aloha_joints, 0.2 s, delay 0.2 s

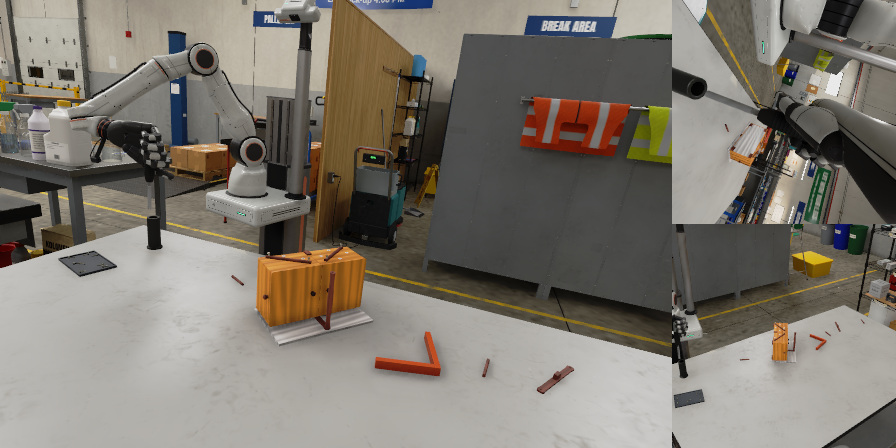R joints 21 25 103 -76 -139 16, 510 77 279, 31 88 -36, -94 33 0, 0, tips 90 137 112, 31 68 113, 8 60 97, -17 60 87, -41 64 80. Torso joints 478. Base. Camera 1132 1136 503, -80 -52 -30, -56 82 10
[0.358, 0.428, 1.796, -1.326, -2.431, 0.280, 0.00, 0.090, 0.137, 0.112, 0.031, 0.068, 0.113, 0.008, 0.060, 0.097, -0.017, 0.060, 0.087, -0.041, 0.064, 0.080, 0.478, 0.000, 0.000, 0.000]

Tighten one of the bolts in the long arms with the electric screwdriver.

[0.358, 0.426, 1.795, -1.330, -2.429, 0.285, 0.00, 0.091, 0.136, 0.113, 0.031, 0.067, 0.109, 0.008, 0.061, 0.094, -0.018, 0.062, 0.085, -0.042, 0.064, 0.079, 0.478, 0.000, 0.000, 0.000]
